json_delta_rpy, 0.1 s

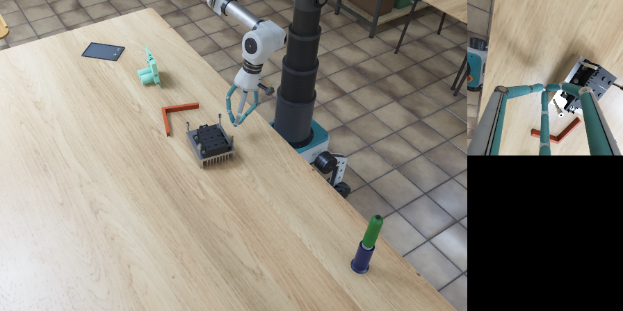R 431 195 63, 23 -4 -97, 96 -18 23, 6, tips 0 -10 199, 8 4 199, -8 4 199. Base. Camera 1095 1188 1141, -38 -58 -72, -84 54 1

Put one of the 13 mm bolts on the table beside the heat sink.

{"arm": {"position": {"x": 0.1, "y": -0.3, "z": -0.8}, "grip": 0.00}}
